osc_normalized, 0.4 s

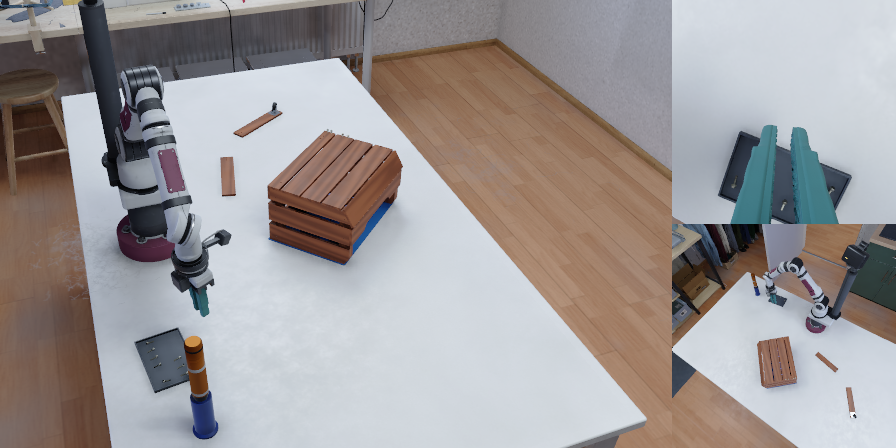R 49 -373 95, 7 17 -98, 38 -91 -13, 11. Camera -82 -1475 1144, 28 74 -61, 94 -35 2

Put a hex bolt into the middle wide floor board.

[-0.280, -0.182, -0.286, -0.220, 0.212, -0.228, 0.73]
